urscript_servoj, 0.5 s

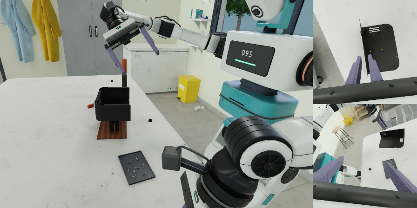R joints 106 34 -99 55 -24 94 -44, 518 -112 1124, -29 77 -57, 85 -7 -52, 128. L joints 104 56 -117 82 -81 56 5, 596 366 881, 33 -11 -94, -32 -95 0, 20. Torso joints 331. Base. Camera 700 524 1257, -34 -84 -41, -94 35 6
servoj([1.8525, 0.5896, -1.7210, 0.9584, -0.4213, 1.6479, -0.7617]) # right
rq_move(0) # right
servoj([1.8164, 0.9778, -2.0445, 1.4261, -1.4212, 0.9754, 0.0848]) # left
rq_move(216) # left
set_torso([0.331])
set_base([0.000, 0.000, 0.0000])

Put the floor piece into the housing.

servoj([1.8522, 0.5916, -1.7192, 0.9626, -0.4202, 1.6376, -0.7542]) # right
rq_move(130) # right
servoj([1.6747, 0.8889, -2.0373, 1.2993, -1.4174, 0.8662, 0.0626]) # left
